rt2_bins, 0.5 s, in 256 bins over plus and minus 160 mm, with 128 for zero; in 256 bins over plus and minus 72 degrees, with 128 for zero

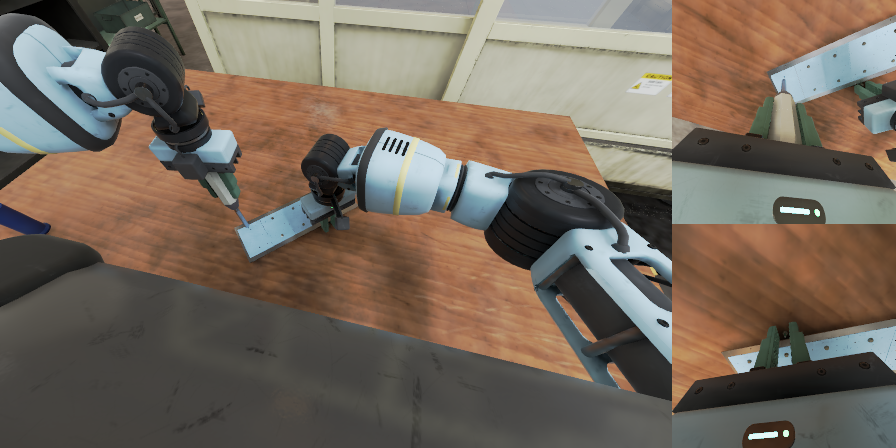R 479 98 777, 0 0 -100, -71 71 0, 16. L 423 291 922, 0 0 -100, 17 -99 0, 30. Base. Camera 193 15 1260, 51 12 -85, 22 -97 0

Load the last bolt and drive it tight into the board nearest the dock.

0 128 128 128 128 128 128 255 128 128 128 128 128 128 221 128 128 128
